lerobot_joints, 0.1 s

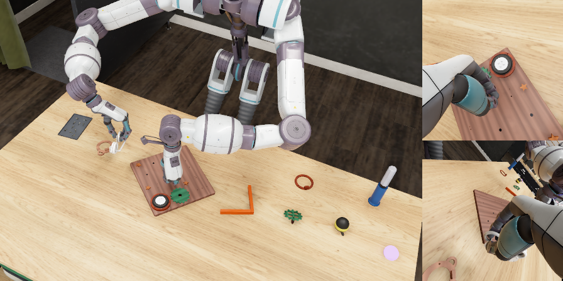R joints 56 59 -45 105 101 -73 -80, 588 -260 891, 14 9 -99, -29 96 5, 9, tips 22 44 152, 29 72 154, 6 76 154. L joints 75 28 -73 100 52 -98 117, 641 -4 834, -29 -38 -88, -54 -69 47, 0, tips 21 -53 151, 30 -67 154, 6 -65 153. Torso joints 502. Base. Camera 1550 543 2149, -64 -26 -72, -43 90 5
{"right_j1.pos": 56.0, "right_j2.pos": 59.2, "right_j3.pos": -45.2, "right_j4.pos": 104.8, "right_j5.pos": 101.5, "right_j6.pos": -72.6, "right_j7.pos": -79.9, "right_grip.pos": 8, "right_thumb_x.pos": 21.5, "right_thumb_y.pos": 44.3, "right_thumb_z.pos": 152.2, "right_index_x.pos": 28.9, "right_index_y.pos": 71.8, "right_index_z.pos": 153.9, "right_middle_x.pos": 6.0, "right_middle_y.pos": 75.8, "right_middle_z.pos": 154.2, "left_j1.pos": 75.0, "left_j2.pos": 27.7, "left_j3.pos": -72.5, "left_j4.pos": 99.9, "left_j5.pos": 51.8, "left_j6.pos": -98.3, "left_j7.pos": 117.4, "left_grip.pos": 0, "left_thumb_x.pos": 21.3, "left_thumb_y.pos": -53.3, "left_thumb_z.pos": 151.2, "left_index_x.pos": 29.8, "left_index_y.pos": -67.0, "left_index_z.pos": 154.0, "left_middle_x.pos": 6.1, "left_middle_y.pos": -65.5, "left_middle_z.pos": 152.8, "t1.pos": 502.2, "forward.pos": 0.0, "left.pos": 0.0, "turn_left.pos": 0.0}

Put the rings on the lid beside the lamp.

{"right_j1.pos": 51.7, "right_j2.pos": 60.3, "right_j3.pos": -41.0, "right_j4.pos": 106.6, "right_j5.pos": 107.5, "right_j6.pos": -65.8, "right_j7.pos": -81.1, "right_grip.pos": 0, "right_thumb_x.pos": 22.0, "right_thumb_y.pos": 55.4, "right_thumb_z.pos": 148.8, "right_index_x.pos": 29.5, "right_index_y.pos": 65.8, "right_index_z.pos": 151.8, "right_middle_x.pos": 6.5, "right_middle_y.pos": 71.7, "right_middle_z.pos": 153.1, "left_j1.pos": 74.2, "left_j2.pos": 29.2, "left_j3.pos": -69.5, "left_j4.pos": 101.5, "left_j5.pos": 54.4, "left_j6.pos": -96.4, "left_j7.pos": 117.0, "left_grip.pos": 17, "left_thumb_x.pos": 21.3, "left_thumb_y.pos": -35.3, "left_thumb_z.pos": 153.2, "left_index_x.pos": 29.8, "left_index_y.pos": -79.9, "left_index_z.pos": 155.0, "left_middle_x.pos": 6.1, "left_middle_y.pos": -79.5, "left_middle_z.pos": 154.8, "t1.pos": 502.3, "forward.pos": 0.0, "left.pos": 0.0, "turn_left.pos": 0.0}
